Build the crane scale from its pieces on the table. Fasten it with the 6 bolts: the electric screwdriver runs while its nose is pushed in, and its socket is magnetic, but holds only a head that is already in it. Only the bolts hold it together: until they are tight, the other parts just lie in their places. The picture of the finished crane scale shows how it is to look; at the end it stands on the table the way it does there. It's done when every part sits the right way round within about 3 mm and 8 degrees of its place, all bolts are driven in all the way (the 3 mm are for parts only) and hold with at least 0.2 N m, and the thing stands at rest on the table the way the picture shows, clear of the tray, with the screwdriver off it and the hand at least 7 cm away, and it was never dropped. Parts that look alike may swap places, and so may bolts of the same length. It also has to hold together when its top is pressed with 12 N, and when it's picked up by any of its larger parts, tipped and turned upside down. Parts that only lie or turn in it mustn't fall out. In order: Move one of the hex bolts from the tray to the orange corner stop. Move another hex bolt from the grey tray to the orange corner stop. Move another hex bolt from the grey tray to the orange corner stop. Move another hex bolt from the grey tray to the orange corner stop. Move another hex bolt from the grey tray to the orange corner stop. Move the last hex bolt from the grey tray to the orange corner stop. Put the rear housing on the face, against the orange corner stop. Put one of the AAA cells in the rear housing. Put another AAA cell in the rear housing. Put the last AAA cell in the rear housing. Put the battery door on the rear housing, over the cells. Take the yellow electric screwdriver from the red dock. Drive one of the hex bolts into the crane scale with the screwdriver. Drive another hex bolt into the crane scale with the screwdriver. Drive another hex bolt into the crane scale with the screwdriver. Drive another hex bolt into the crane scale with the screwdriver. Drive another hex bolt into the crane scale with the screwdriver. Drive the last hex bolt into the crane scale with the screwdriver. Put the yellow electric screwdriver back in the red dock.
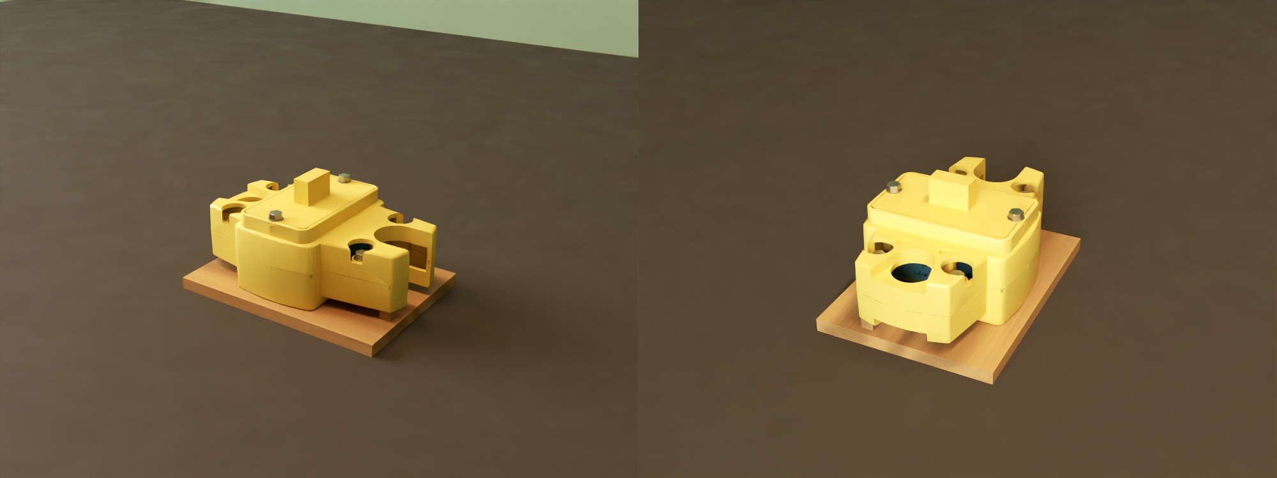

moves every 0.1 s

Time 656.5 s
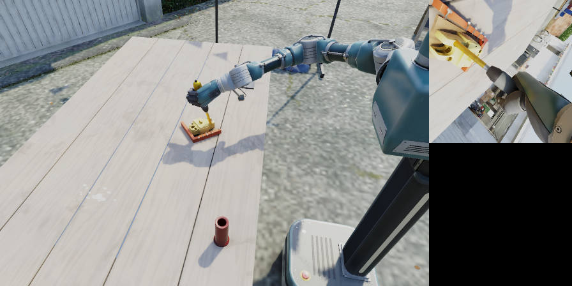C543 R474650485419525553456535417000t513546622i517553624m506540574r490539571l477537569e595615515

R501512498503501499500
R500514498
R498515497504501498500
R499516497
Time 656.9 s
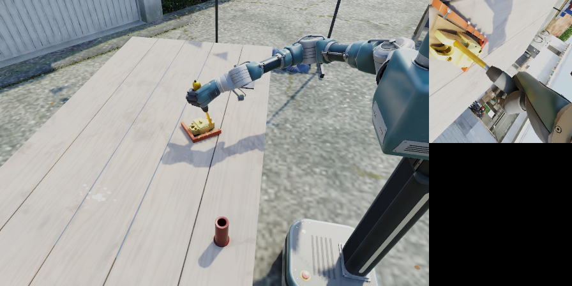C543 R474650485419525553456536417000t513546622i517553624m506540574r490539571l477537569e594615514

R499516498504501497500
R499516498
R499516499504501498500
R499516499
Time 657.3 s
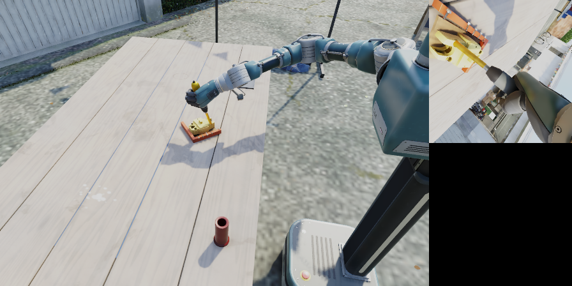C543 R473651485420527553458537417000t513546622i517553624m506540574r490539571l477537569e593614514

hold
R500517499
hold
hold
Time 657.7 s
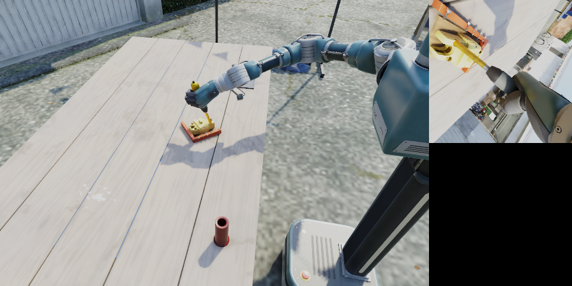C543 R473651485420527553458538417000t513546622i517553624m506540574r490539571l477537569e592614514

R500516499504501499500
hold
hold
hold
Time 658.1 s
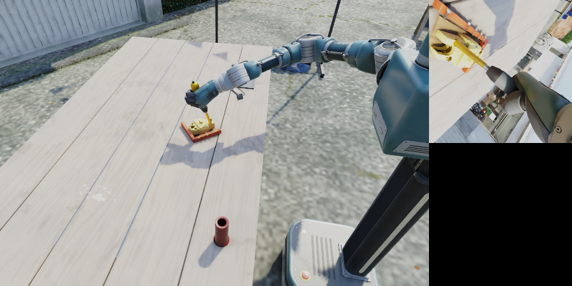C543 R473651485420527553458538417000t513546622i517553624m506540574r490539571l477537569e592614514

R500516499
R499516499504501499500
R499517499504501498500
R499517499
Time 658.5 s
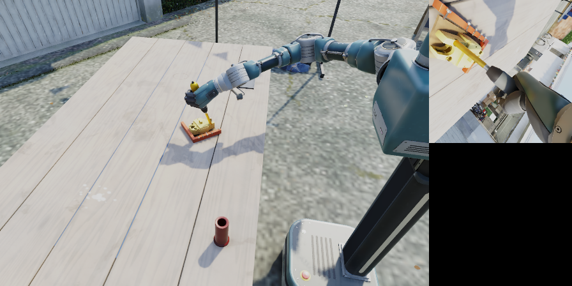C543 R473651484420528553459539418000t513546622i517553624m506540574r490539571l477537569e591613513

R499517499
R499517499504502499500
R499517499
R499517499504501499500
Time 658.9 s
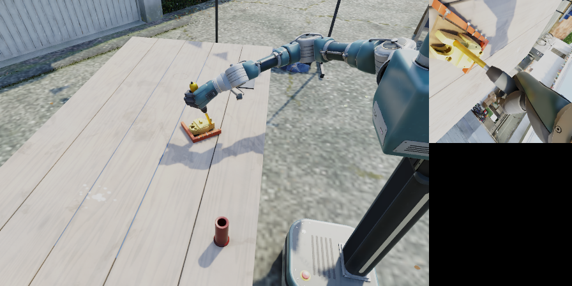C543 R472651484421529554459539418000t513546622i517553624m506540574r490539571l477537569e591613513

hold
hold
hold
hold
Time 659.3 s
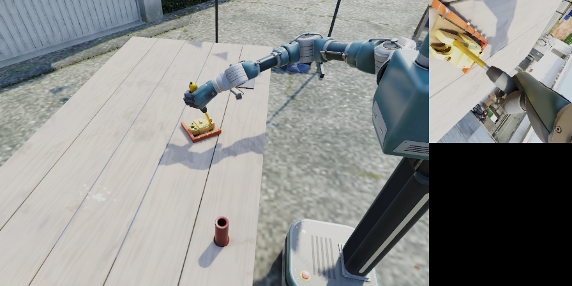C543 R472651484421529553459540418000t513546622i517553624m506540574r490539571l477537569e590613513

hold
hold
R501517499504501499500
Re498504497
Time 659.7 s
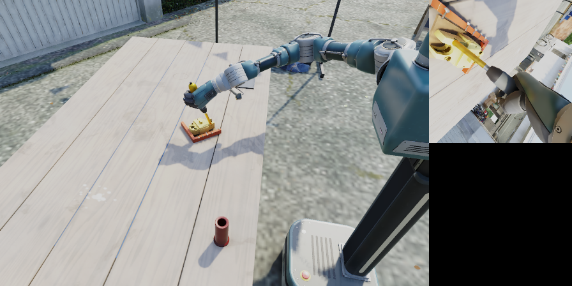C543 R471652484421529554459540418000t513546622i517553624m506540574r490539571l477537569e590613513

R501517499504501499500
R501516499504501499500
R501516499504501499500
R501516499
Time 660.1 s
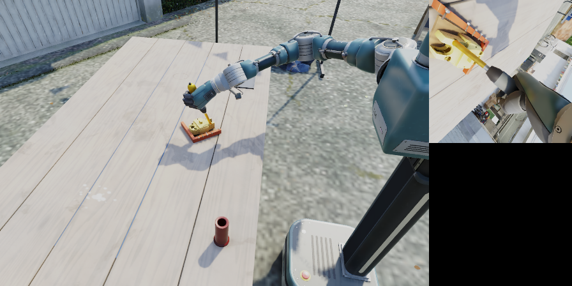C543 R471652484421530554460542418000t513546622i517553624m506540574r490539571l477537569e589611512

R501516499504501499500
hold
hold
hold
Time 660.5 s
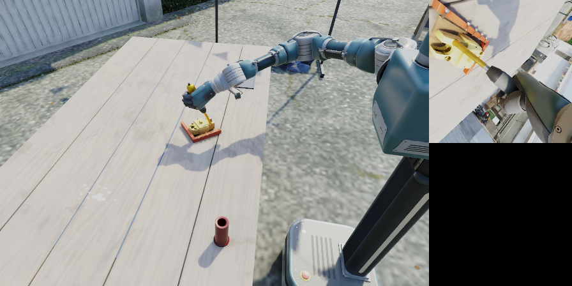C543 R471652484422531554460543419000t513546622i517553624m506540574r490539571l477537569e588610512

hold
hold
hold
R502516499
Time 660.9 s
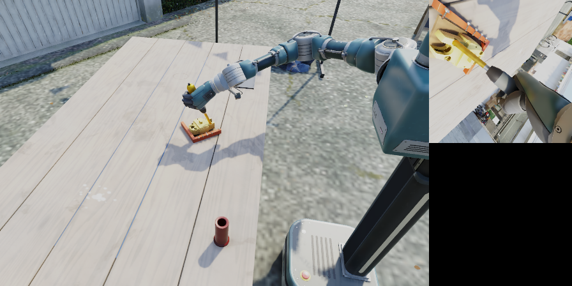C543 R471652484422531554460543419000t513546622i517553624m506540574r490539571l477537569e588610512

R501516499504501499500
R501517499504501498500
R501517499
R501517499504500499500
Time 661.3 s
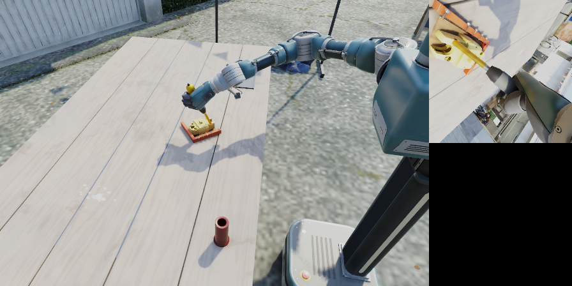C543 R470652483422532555461544419000t513546622i517553624m506540574r490539571l477537569e587610512

hold
R501517499504501498500
R500517500
hold
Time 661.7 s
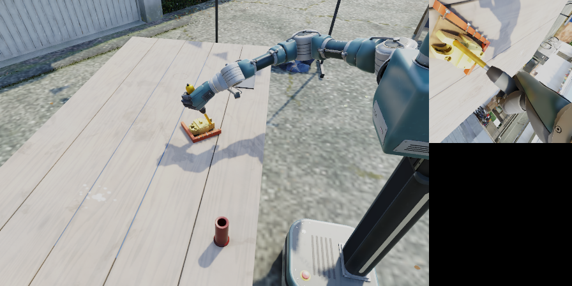C543 R470653483423532554462545419000t513546622i517553624m506540574r490539571l477537569e586610511

hold
hold
hold
hold
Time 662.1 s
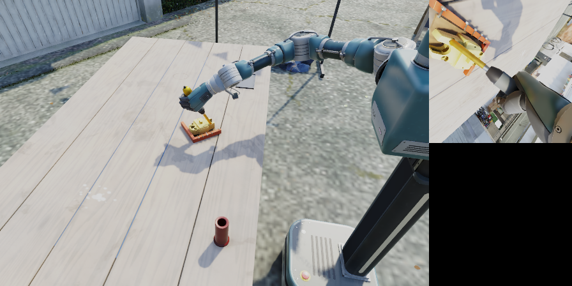C543 R468654482424533555462547420000t513546622i517553624m506540574r490539571l477537569e585609510

R507512502502500503500
R509508504501500505500
R513504506499500509500
R517499508497500513500
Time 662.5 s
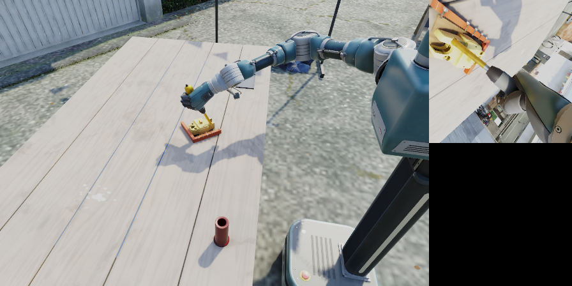C543 R470652483423531556460544420000t513546622i517553624m506540574r490539571l477537569e588610512

R520495509495499516500
R521493510495499518500
R521493509495499518500
R521494507495500516500
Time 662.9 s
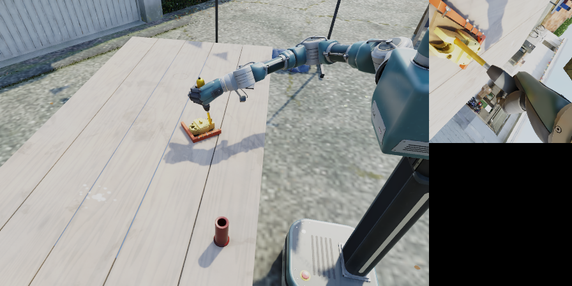C543 R477648487418519554452527416000t513546622i517553624m506540573r490539571l477537569e601618516

R518495506496500513500
R512497504
R506499500501499503500
R502500499
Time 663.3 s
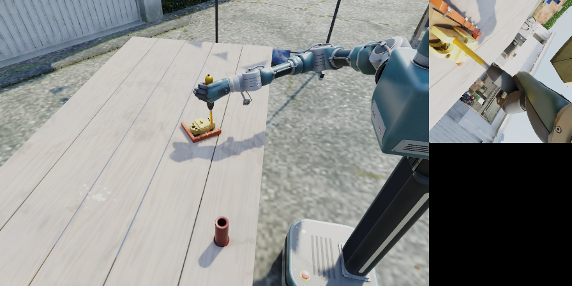C543 R482646489416511553449517416000t513546622i517553624m506540573r490539571l478537569e609625516

R501502498
R501509499
R501514498
R501513498
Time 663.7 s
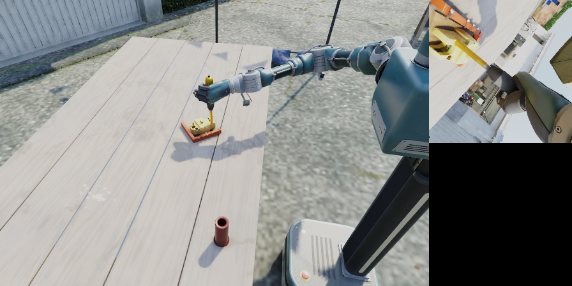C543 R482647489416511552450517415000t513546622i517553624m506540574r490540572l477538569e609626515

hold
hold
R501510499
hold
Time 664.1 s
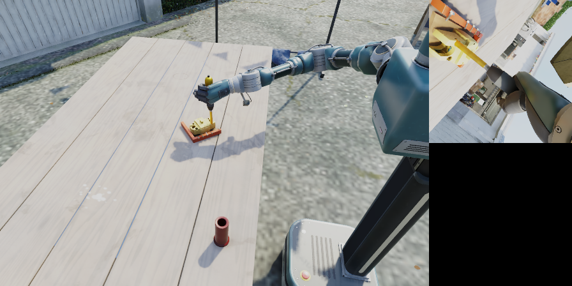C543 R481647489416513552450517415000t513546622i517553624m506540574r490540572l477538569e608625516

hold
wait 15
R500510498
R497512496503500499500
R494514495504500496500
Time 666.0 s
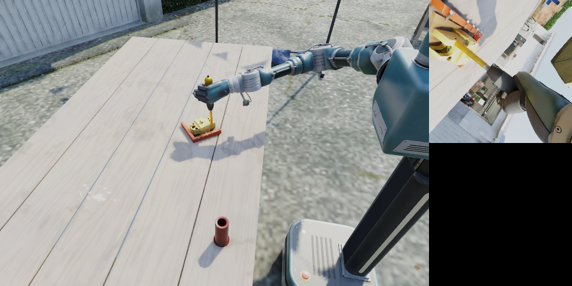C543 R481648489416513553450518415000t513546622i517553624m506540574r490540572l477538569e607624516

R490515494506500493500
R488516494507500491500
R488516493507500491500
R490516494506500492500
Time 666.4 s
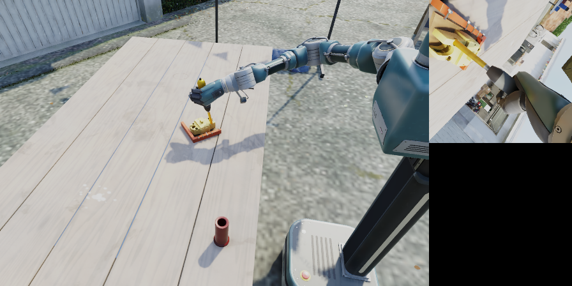C543 R476649487418521553453529417000t513546622i517553624m506540573r490540572l477538569e599617515

R493516495505500494500
R496515496505500496500
R497514498504500498500
hold
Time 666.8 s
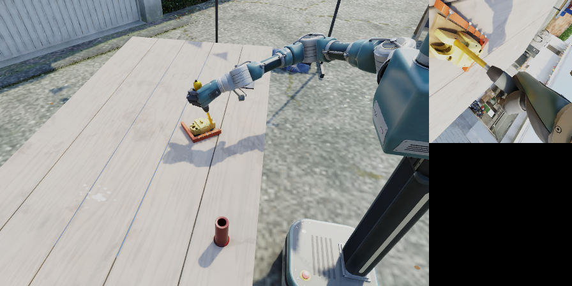C543 R474650486419525553456535417000t513546622i517553624m506540573r490539571l477537569e595614515

hold
R500513499
hold
R499514499
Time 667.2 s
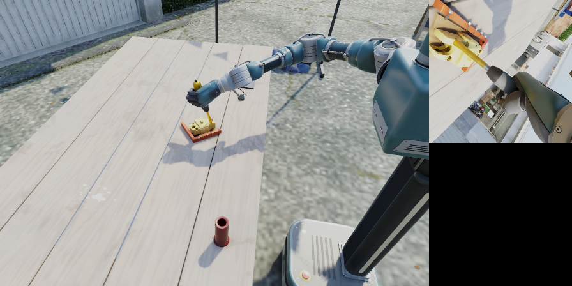C543 R474650486419525553457535417000t513546622i517553624m506540573r490539571l477537569e594614515

R498515498504501499500
R498515498504501498500
R498515499
R498515499504502499500
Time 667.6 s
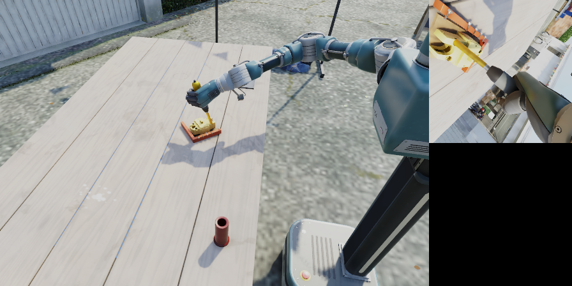C543 R474651485419526553457536417000t513546622i517553624m506540573r490539571l477537569e593613514

R498516499504502499500
hold
R499516499504501499500
R499516499
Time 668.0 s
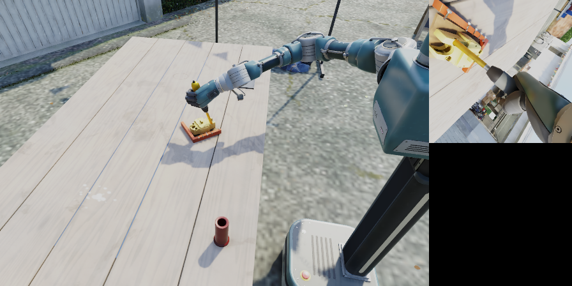C543 R473651485420527553458537417000t513546622i517553624m506540573r490539571l477537569e592612514

hold
hold
hold
hold
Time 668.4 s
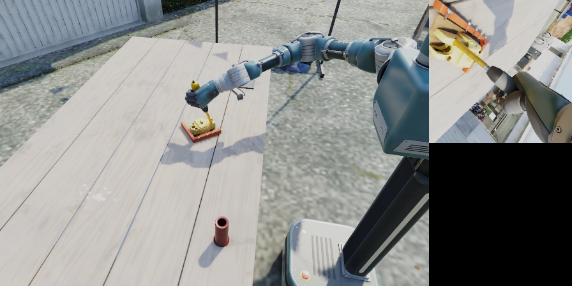C543 R473651485420527553458537417000t513546622i517553624m506540573r490539571l477537569e592612514

hold
R499515500
R498515500504501499500
R498515499
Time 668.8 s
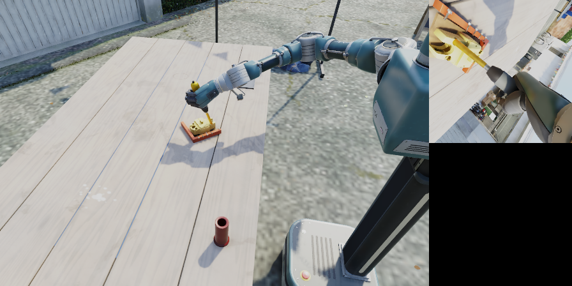C543 R473651485420528553458537417000t513546622i517553624m506540573r490539571l477537569e592612514

R498515499504501499500
R499516499m500500496
hold
R499516499
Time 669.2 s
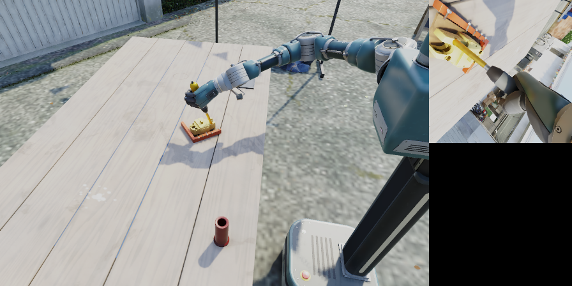C543 R472651485420528553459538417000t513546622i517553624m506540573r490539571l477537569e591611514

R499515499504502499500
hold
R500515499504501500500
hold
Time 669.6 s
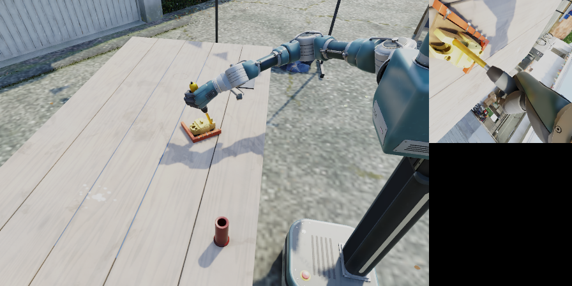C543 R472652484421529553459539418000t513546622i517553624m506540573r490539571l477537569e591611513

hold
hold
R500515500
R500515500504501500500
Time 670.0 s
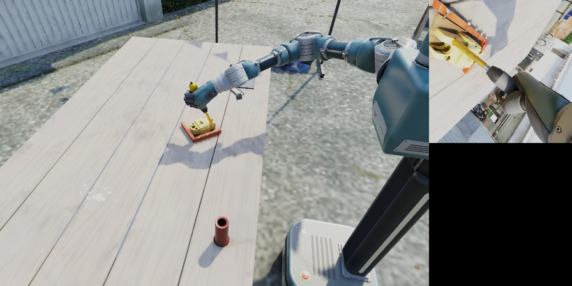C543 R472652484421529553459539418000t513546622i517553624m506540573r490539571l477537569e590611513

R500516499504501499500
R500516499504501499500
R500515499504501499500
R500515499
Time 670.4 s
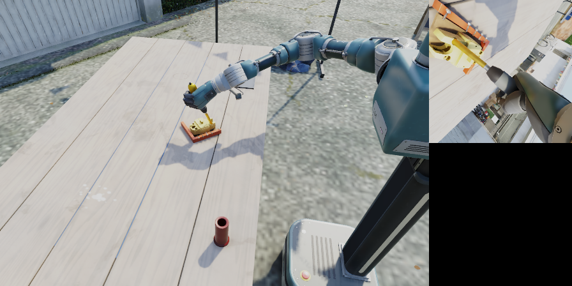C543 R471652484421530554460541418000t513546622i517553624m506540573r490539571l477537569e589610513

R500515499504501500500
R501515500504501500500
R501515500
hold
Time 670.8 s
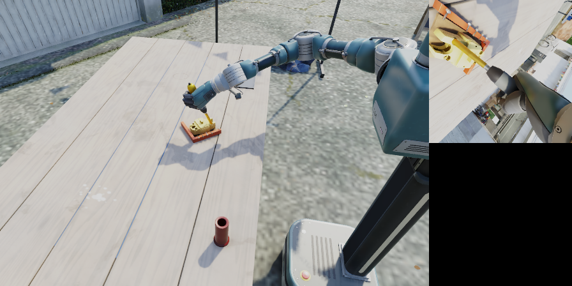C543 R471652484422531554460542418000t513546622i517553624m506540573r490539571l477537569e588610512

hold
hold
hold
hold
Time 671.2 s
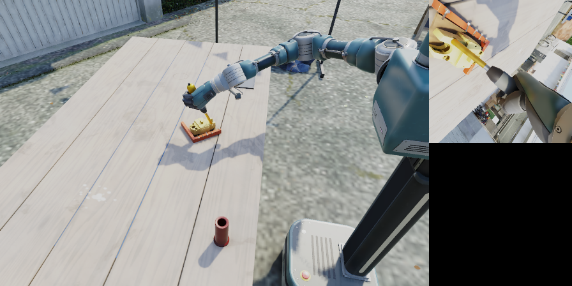C543 R471652484422531554460542418000t513546622i517553624m506540573r490539571l476537569e588610512

R502514500504501500500
R503514500504500500500
hold
R504513501502500501500
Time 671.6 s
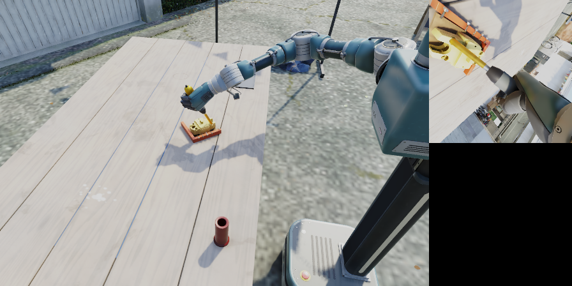C543 R469653483423532555461545420000t513546622i517553624m506540573r490539571l476537569e586609511

hold
R504513502
R504513501503499502500
hold
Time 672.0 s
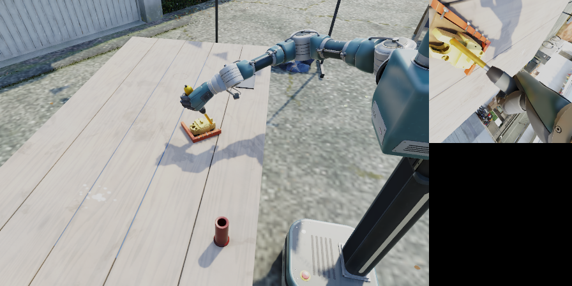C543 R469653483424533556461546420000t513546622i517553624m506540573r490539571l476537569e586609511

hold
R505512502502500502500
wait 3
R505511502
R505509502
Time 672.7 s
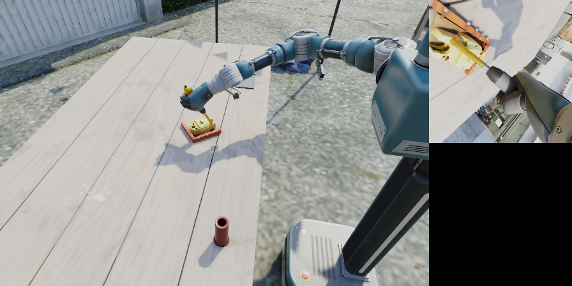C543 R469654483424533556461546420000t513546622i517553624m506540573r490539571l477537569e585609511

R505506502
R505502501
R504499501
R502497500
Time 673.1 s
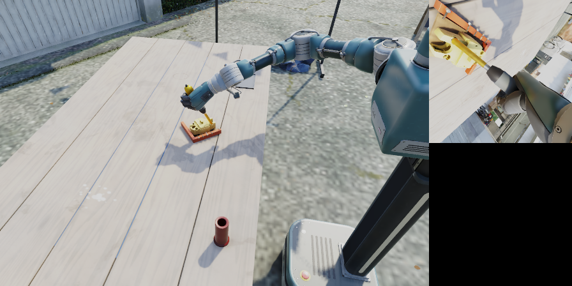C543 R470653484424532556461546420000t513546622i517553624m506540573r490539571l477537569e586609511

R501495499
R501494499501499502500
R502492500500499503500
R503489500499499504500
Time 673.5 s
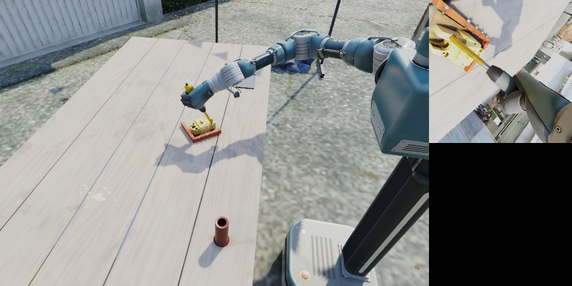C543 R470651484423530556460546420000t513546622i517553624m506540573r490539571l477538569e587609512

R503491499
hold
R500498498
R500498498500500500500
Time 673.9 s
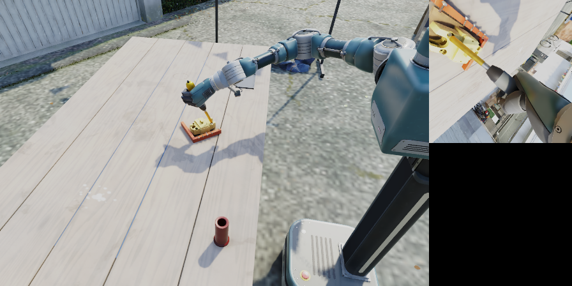C543 R470649484422529555460544420000t513546622i517553624m506540573r490539571l477538569e588609513

hold
hold
hold
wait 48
R502496498500500500500
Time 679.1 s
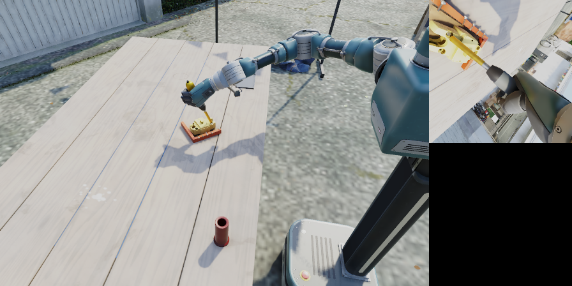C543 R470649484422528555459544420000t513546622i517553624m506540573r490539571l477538569e588609512

R504493498499500501500
R509486498498500504500
R515481499496500507500
R524480499495501511500
